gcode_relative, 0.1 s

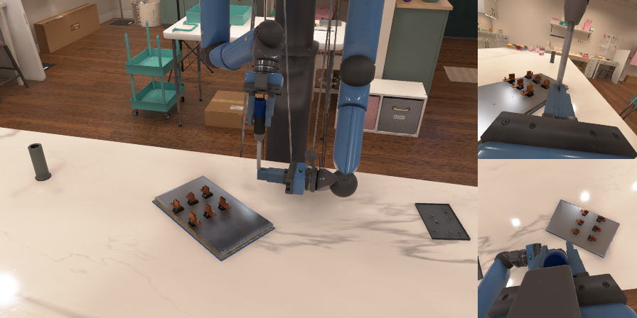R 392 -18 260, 51 0 -86, 0 -100 0, 35. L 381 -8 92, 0 -100 -1, -100 0 0, 3. Camera 1369 166 747, -83 -20 -52, -24 97 0

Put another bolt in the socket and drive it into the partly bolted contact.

T1 G91 G1 X0.1 Y0.3 Z1.7 A0.2 B0.0 C0.1 S0.4
T2 G91 G1 X0.1 Y-0.1 Z-0.8 A0.3 B0.0 C-0.1 S5.4
